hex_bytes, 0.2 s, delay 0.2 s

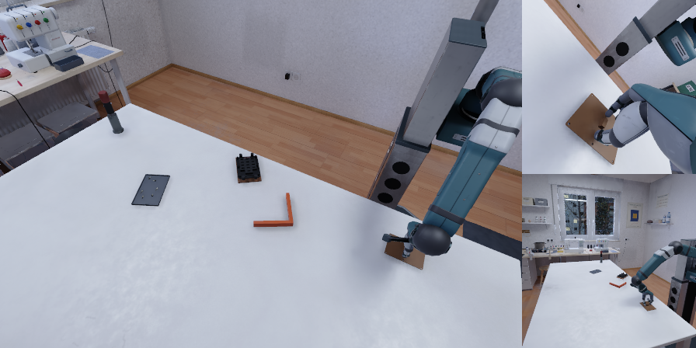R 464 758 439, 9 99 -5, 49 0 87, 18, tips 15 23 125, 15 71 125, 7 43 75. Base. Camera 780, 1 71 70, 100 -2 0

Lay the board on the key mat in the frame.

800800800800800800DEE7FE84F8008027D2801800800800800800800
